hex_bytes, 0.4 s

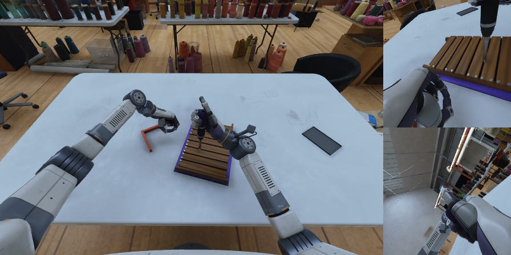R -14 397 381, -95 -26 -18, -13 -19 97, 0, tips 67 95 78, 21 36 76, 5 34 73, -12 33 70, -29 45 71. L -95 593 478, 17 94 -31, -87 0 -48, 0, tips 18 -41 106, 20 -52 107, 7 -45 62, -10 -43 56, -22 -42 51. Base. Head 0 49. Camera 648, 0 76 65, 100 0 0

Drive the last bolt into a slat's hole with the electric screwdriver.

7A47F17F1800800800FFF800800800800800800800800800800800800800800800800800800800800800FFF800800800800800800800800800800800800800800800800800800800800
